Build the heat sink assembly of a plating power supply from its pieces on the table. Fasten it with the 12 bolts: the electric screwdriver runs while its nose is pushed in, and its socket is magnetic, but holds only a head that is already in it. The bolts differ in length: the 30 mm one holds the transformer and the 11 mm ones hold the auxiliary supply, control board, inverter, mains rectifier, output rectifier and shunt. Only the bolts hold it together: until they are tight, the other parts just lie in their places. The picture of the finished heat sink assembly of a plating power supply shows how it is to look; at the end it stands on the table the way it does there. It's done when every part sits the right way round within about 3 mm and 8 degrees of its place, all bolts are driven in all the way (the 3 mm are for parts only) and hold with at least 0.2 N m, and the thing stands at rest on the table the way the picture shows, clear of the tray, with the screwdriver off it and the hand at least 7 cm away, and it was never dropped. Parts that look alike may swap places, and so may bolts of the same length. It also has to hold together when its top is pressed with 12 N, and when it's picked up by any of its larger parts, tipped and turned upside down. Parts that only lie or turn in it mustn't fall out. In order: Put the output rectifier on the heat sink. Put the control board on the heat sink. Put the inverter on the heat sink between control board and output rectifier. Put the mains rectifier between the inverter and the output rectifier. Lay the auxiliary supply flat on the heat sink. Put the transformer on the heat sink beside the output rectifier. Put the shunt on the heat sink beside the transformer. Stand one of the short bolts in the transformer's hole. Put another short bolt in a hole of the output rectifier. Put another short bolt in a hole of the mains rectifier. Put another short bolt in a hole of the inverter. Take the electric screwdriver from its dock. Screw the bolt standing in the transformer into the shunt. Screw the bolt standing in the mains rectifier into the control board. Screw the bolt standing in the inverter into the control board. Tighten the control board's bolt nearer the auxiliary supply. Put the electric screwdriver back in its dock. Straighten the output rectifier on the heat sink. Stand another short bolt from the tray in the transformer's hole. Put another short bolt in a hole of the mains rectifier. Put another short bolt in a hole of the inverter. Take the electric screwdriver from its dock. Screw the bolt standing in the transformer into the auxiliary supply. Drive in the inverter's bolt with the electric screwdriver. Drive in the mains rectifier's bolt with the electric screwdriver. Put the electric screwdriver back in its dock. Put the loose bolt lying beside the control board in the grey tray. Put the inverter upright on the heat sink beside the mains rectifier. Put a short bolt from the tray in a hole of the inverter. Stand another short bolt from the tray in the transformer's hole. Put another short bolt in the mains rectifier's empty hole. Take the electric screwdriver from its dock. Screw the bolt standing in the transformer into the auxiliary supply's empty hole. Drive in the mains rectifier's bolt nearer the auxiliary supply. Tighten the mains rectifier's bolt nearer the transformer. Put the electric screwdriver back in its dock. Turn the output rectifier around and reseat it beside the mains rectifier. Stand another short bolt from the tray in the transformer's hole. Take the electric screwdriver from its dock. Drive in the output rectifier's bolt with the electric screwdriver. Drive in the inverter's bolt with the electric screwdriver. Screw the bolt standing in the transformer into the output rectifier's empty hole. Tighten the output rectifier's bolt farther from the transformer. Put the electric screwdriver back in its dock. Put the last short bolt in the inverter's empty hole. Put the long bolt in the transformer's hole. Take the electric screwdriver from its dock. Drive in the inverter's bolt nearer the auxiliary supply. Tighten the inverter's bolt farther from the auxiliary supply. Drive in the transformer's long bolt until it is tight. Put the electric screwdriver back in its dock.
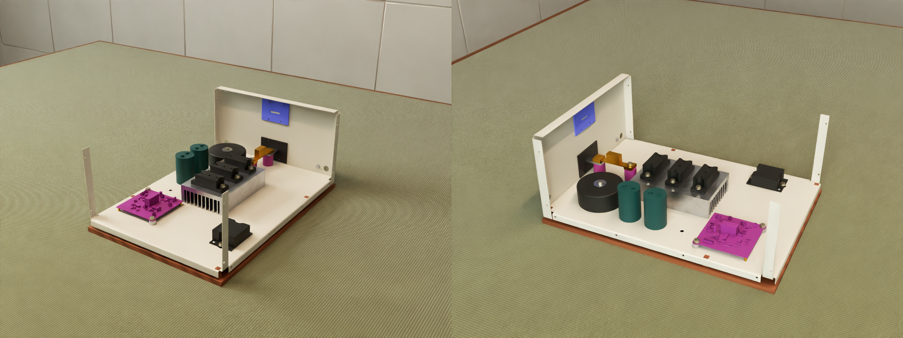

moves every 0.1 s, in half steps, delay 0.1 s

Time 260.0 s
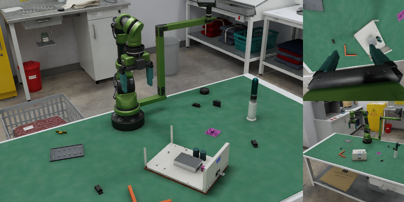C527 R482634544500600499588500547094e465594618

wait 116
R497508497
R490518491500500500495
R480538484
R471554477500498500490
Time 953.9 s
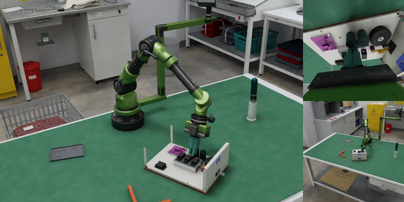C527 R535711543480594472582501442005e495611595

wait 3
Re512498516
R500500500500500500509
hold
hold
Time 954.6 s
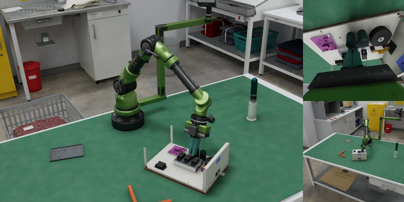C527 R535711543480594472582501442005e497610597

hold
R499502502
R501502502
R501500502500500500509
R501500502
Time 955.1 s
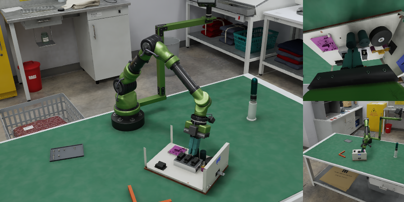C527 R535711543480594472582501442006e497610597

R501500502
R502500501
R502500501
hold
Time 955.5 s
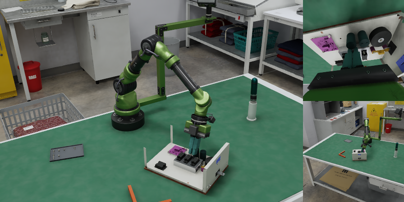C527 R535711544480594472582501442005e497610597

hold
hold
hold
hold
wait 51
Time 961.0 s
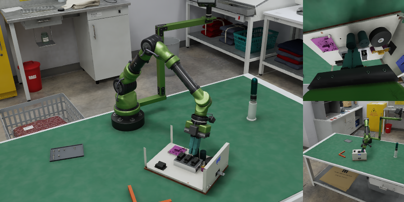C527 R535711544480594472582501442005e497610597

R500500500500500500514
R500500500500500500510
hold
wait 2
R500494500
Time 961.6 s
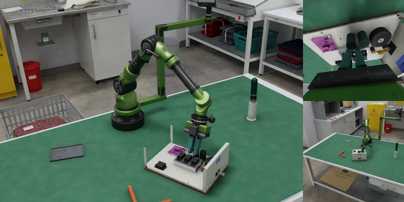C527 R535711544480594472582501442015e497610597

R498486499
R498478499
R496476501
R484480506505496497500
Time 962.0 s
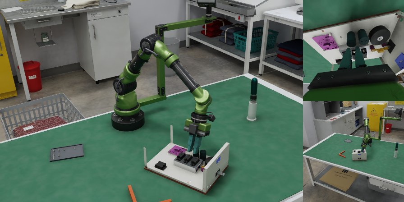C527 R535709544480594472582501442015e496609598

R464488508511494497500
R438492513520492498500
R416496521526488495500
R407496524529486494500
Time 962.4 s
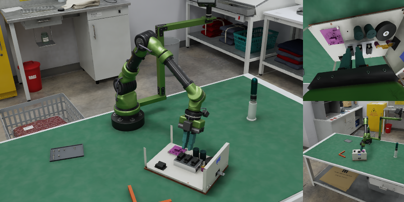C527 R527705546482596479584504446015e489605599

R404494521531486495505
R401492518531486495500
R397494515530488497500
R397494509526488497500
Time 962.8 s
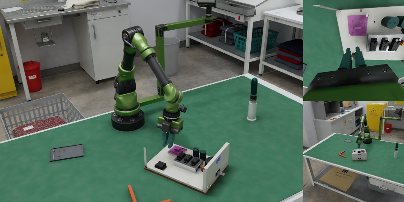C527 R507704550488599499589510456015e476601600

R397492502524488497500
R396494498524488497500
R397496496524490497500
R397496496524488497500
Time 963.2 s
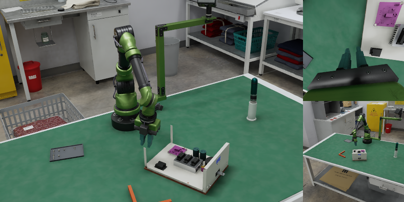C527 R484703551490598516593515467020e468600599

R400494499526486495504
R401494502531486495500
R400498505533484495500e461526457
R400498514533484495500
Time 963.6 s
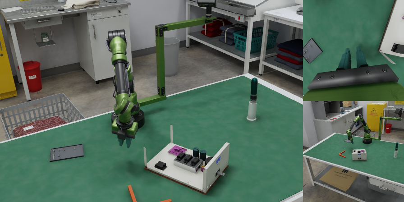C527 R463701551492594534596516478020e461603593

R402498521533484495500
R403500525535484494500
R403504529535484494500
R406506536533484495500
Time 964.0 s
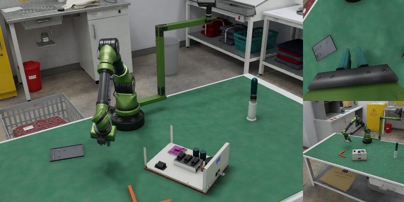C527 R441701555491583556599515494024e453609585

R406508543533484495500
R406512547533484495500
R408518548533484495500
R408522541531484495500
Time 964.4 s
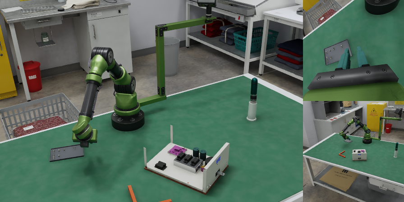C527 R421703563486567573599511508024e446615579

R407524537531486495500
R412528530526488495500
R420534522524488497500
R441536516518490497500
